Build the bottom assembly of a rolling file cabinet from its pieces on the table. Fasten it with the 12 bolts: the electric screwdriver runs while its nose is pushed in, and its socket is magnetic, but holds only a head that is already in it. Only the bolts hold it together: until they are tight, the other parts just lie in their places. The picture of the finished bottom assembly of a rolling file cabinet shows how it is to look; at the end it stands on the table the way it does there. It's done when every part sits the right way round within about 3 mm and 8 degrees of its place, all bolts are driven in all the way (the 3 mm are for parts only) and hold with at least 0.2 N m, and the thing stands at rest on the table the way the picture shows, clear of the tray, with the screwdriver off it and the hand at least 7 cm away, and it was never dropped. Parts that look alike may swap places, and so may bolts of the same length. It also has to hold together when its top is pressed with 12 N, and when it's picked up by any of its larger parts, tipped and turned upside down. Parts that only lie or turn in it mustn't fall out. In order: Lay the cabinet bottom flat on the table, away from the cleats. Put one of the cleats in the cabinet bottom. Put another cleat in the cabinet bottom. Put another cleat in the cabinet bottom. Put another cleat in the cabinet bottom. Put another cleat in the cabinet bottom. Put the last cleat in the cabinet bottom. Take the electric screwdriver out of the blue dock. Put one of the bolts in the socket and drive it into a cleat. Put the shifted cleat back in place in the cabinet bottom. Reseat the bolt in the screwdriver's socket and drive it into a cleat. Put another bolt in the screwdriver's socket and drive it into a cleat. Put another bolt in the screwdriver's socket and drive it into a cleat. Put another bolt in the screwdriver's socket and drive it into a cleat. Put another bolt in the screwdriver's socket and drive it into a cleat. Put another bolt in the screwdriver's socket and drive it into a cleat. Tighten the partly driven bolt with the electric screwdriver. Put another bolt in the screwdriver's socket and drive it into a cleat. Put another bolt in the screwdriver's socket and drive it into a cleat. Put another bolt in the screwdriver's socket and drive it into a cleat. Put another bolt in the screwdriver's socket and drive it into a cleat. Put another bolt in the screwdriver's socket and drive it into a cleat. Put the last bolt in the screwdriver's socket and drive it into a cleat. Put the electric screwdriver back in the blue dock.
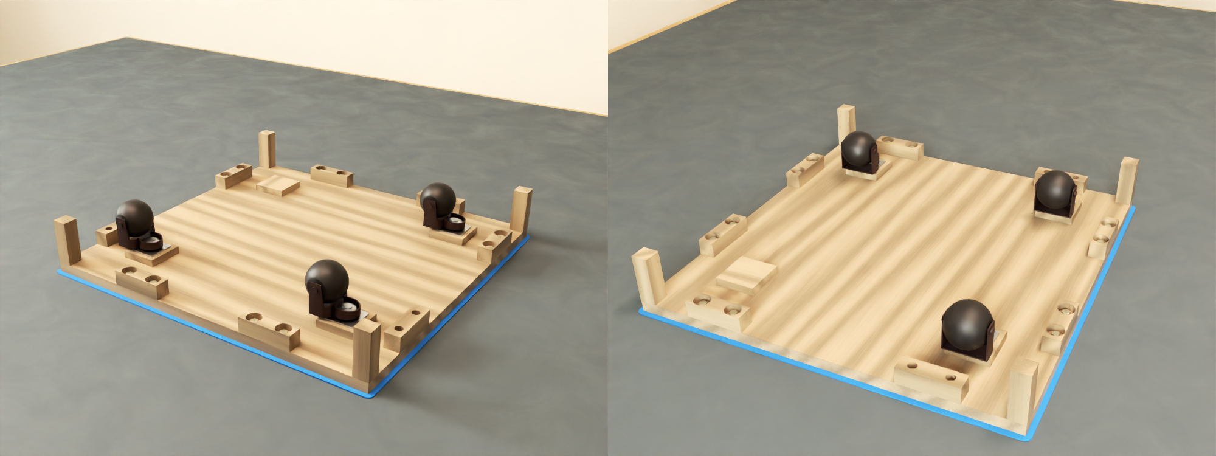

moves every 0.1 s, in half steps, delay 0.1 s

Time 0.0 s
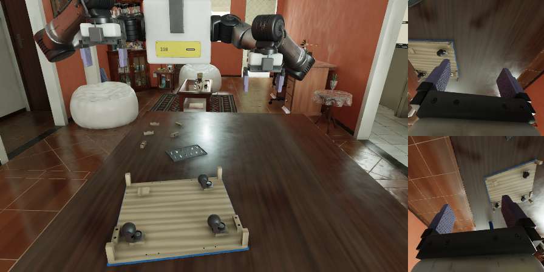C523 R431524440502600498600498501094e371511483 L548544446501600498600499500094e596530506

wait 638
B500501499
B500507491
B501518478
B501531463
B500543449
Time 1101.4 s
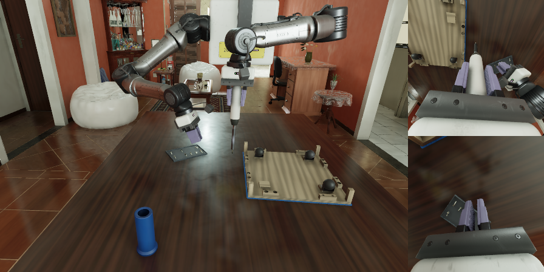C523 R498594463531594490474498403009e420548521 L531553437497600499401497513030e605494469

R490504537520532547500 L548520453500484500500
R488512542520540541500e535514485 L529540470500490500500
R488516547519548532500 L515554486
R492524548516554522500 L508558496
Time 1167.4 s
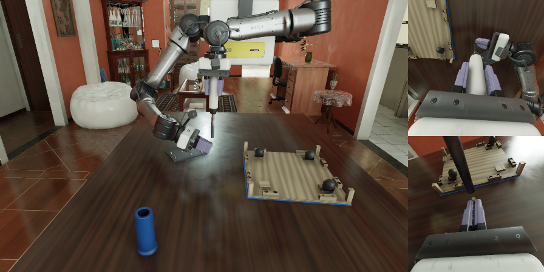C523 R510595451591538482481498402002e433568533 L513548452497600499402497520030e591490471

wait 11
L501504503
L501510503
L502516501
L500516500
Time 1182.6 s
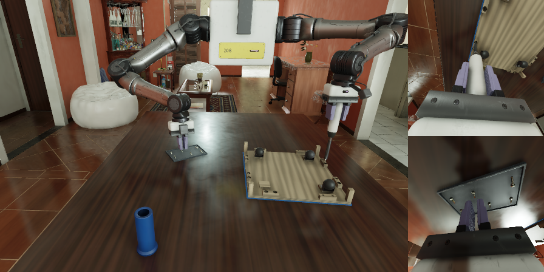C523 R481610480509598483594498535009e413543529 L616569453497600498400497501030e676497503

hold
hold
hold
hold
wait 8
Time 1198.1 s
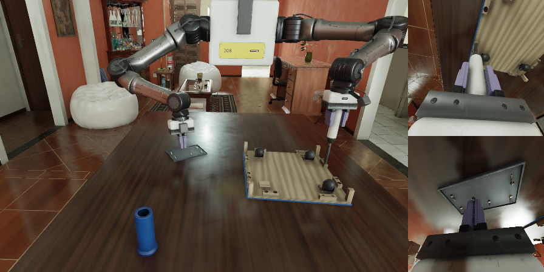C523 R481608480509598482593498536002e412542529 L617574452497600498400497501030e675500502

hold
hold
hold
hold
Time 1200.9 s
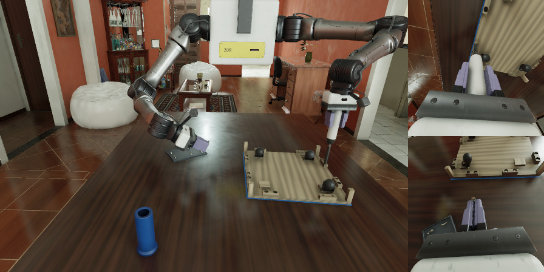C523 R507595454589546502504497400002e433564526 L616575452497600499400497501030e675500501

R517502487500536477500
R512502489499522485500
R506500496501510492500 L500506500500500500500
hold
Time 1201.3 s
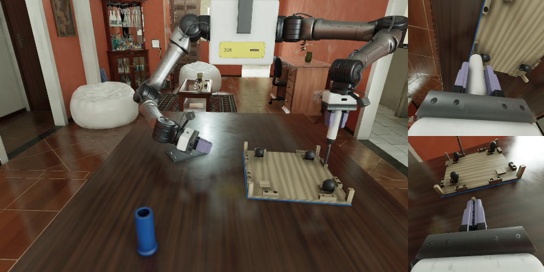C523 R510595452593531482481498402002e436570534 L616575452497600498400497501030e675500501

hold
hold
hold
hold
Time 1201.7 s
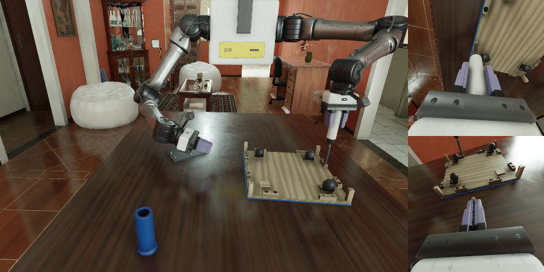C523 R510595452593531481481499402002e436571535 L616575452498600499400498500030e675500501

hold
hold
hold
hold
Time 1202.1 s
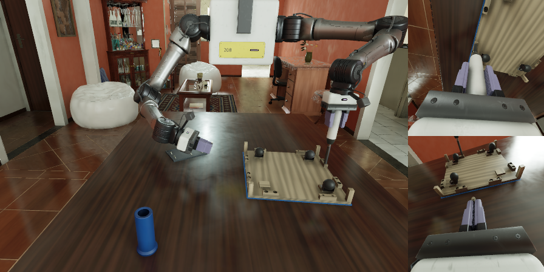C523 R510595452593531481481499402002e436571535 L616575452498600499400498500030e675500501

hold
hold
L499502502
L501492504
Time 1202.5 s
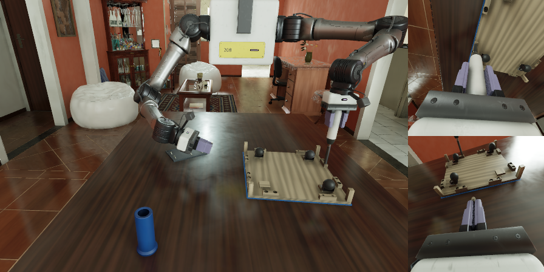C523 R510595452593531481481499402002e436571535 L616575452498600499400498500030e675500501

L501482504
L502474505
L502466501
L501466496
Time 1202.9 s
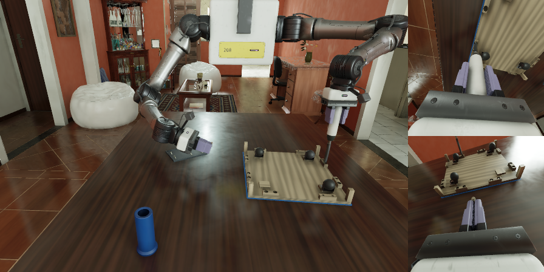C523 R510595452593531481481499402002e436571535 L617571453498600498400498500030e676499502

L501472498
L500484500
hold
hold
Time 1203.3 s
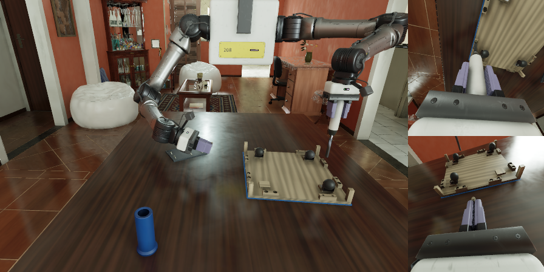C523 R510595452593531481481499402002e436571535 L617567453498600498400498500030e676497503

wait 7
L501502509
L502506520
L503510528e511498512
L504512531
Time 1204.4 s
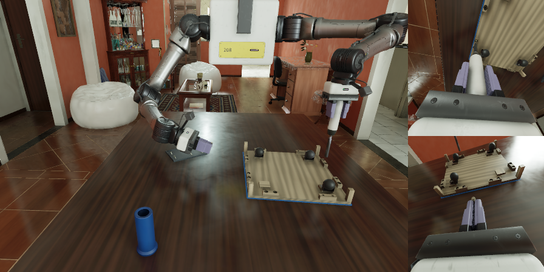C523 R510595452593531481481499402002e436571535 L617567455498600498400498501030e677497504

L503508522
hold
hold
hold
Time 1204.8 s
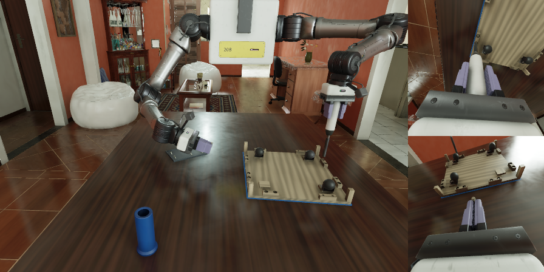C523 R510595452593531482481499402002e437570535 L617569459498600498400498501030e679497506

hold
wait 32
L501502498
L499510497
L499514497
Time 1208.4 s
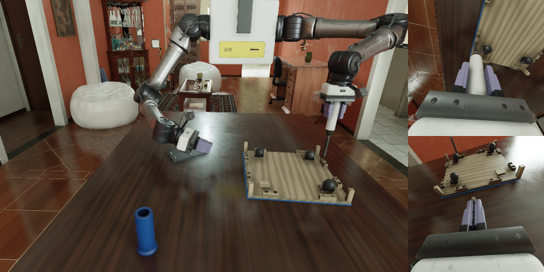C523 R510595452593531481481499402002e437570535 L617569459498600498400498500030e679497506

L498510499
hold
hold
hold
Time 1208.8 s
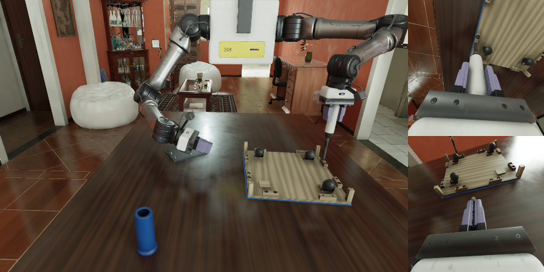C523 R510595452593531481481499402002e437570535 L617572459498600498400498500030e678498505

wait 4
L502500501
L502502501
L502504501
L500502500
L500502500
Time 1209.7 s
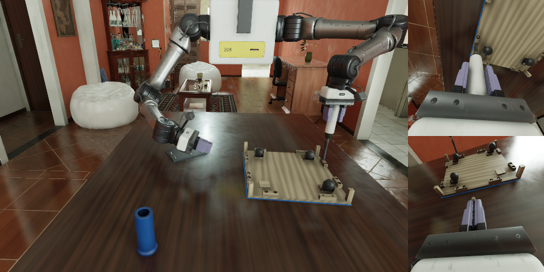C523 R510595452593531481481499402002e437570535 L617572459498600498400498500030e678498506

L500502500
L500502500
L500502500
hold
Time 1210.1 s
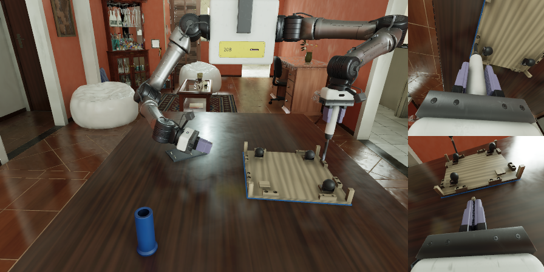C523 R510595452593531481481499402002e437570535 L617573459498600498400498500030e678499506

L500504500
L500506500
L500508500
L499508502
L499508502
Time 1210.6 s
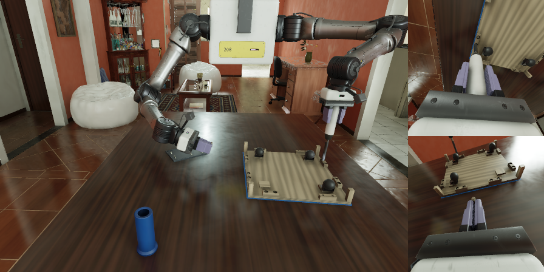C523 R510595452593531481481499402002e437570535 L617573459498600499400498500030e678499505

L499510502
hold
hold
hold
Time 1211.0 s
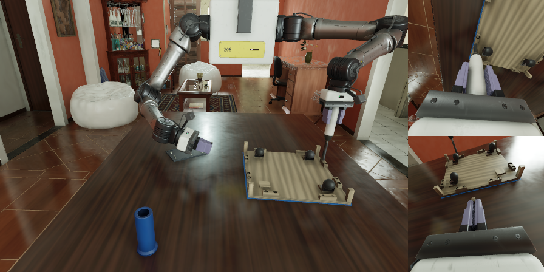C523 R510595452593531481481499402002e437570535 L617574459497600498400497500030e678499505

hold
hold
hold
L500506500
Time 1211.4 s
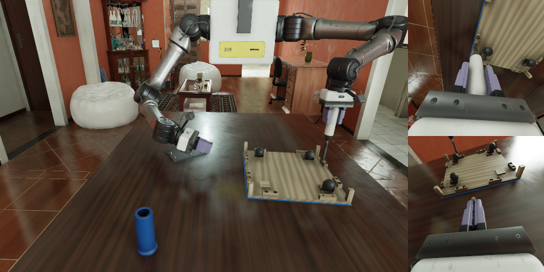C523 R510595452593531481481499402002e437570535 L617574459497600498400497500030e678499505

hold
hold
hold
L500506500
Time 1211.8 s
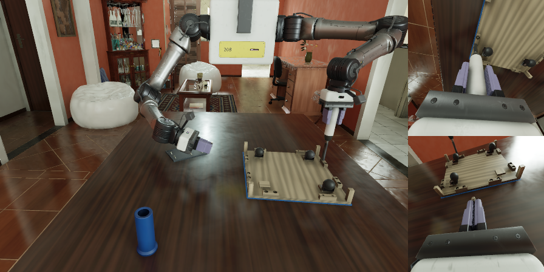C523 R510595452593531481481499402002e437570535 L617574459497600499400497500030e678499505

hold
hold
hold
hold
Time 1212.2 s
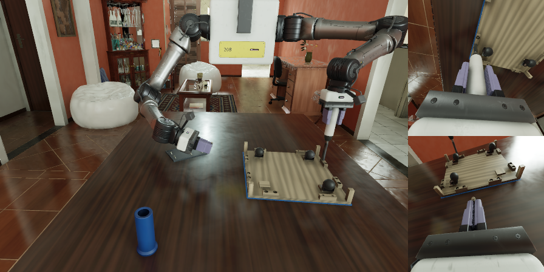C523 R510595452593531481481499402002e437570535 L617575459497600499400497500030e678499505

L503506499
hold
hold
L500506500
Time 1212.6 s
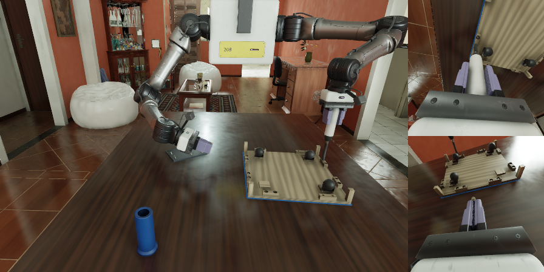C523 R510595452593531481481499402002e437570535 L617575459497600499400497500030e678500505

hold
hold
hold
L502506501
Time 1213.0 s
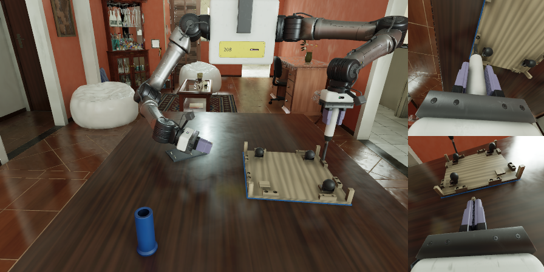C523 R510595452593531481481499402002e437570535 L617575459497600499400497500030e678500505

hold
L502508501
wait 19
L502504501
L502496501
L502486501
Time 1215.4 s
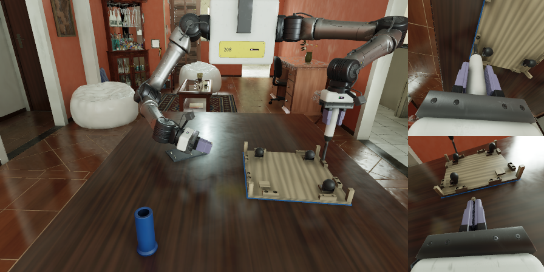C523 R510595452593531481481499402002e437570535 L617575459497600499400497500030e678500505

L502480501
L503470499
L503466499
L502468501
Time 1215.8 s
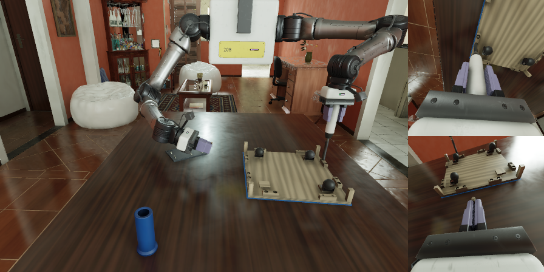C523 R510595452593531481481499402002e437570535 L618571459498600498400498500030e678498506

L500478500
hold
hold
hold
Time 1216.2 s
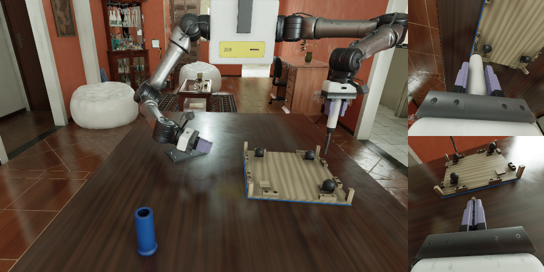C523 R510595452593531481481499402002e437570535 L618567459498600498400498500030e679497507

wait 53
L500496500
L500476500
L501452498e502476505
L497428497
